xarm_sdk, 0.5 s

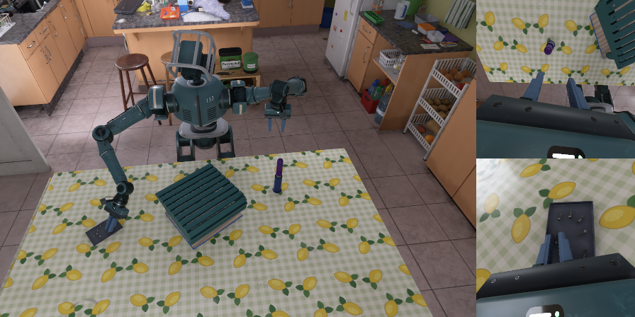R 578 -464 22, 57 -45 -69, -62 -78 0, 13. L 389 352 404, 0 0 -100, -18 -98 0, 46. Base. Camera 1468 93 1283, -72 6 -70, 9 100 -2
right.set_servo_cartesian([578.3, -464.0, 21.8, 180.0, -46.2, -38.4])
right.set_gripper_position(97)
left.set_servo_cartesian([388.5, 351.6, 404.0, -180.0, -0.2, -10.5])
left.set_gripper_position(353)
base.move(0.0, 0.0, 0.0)

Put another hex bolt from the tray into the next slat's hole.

right.set_servo_cartesian([578.6, -464.0, 18.5, 180.0, -46.3, -38.5])
base.move(0.0, 0.2, 0.0)
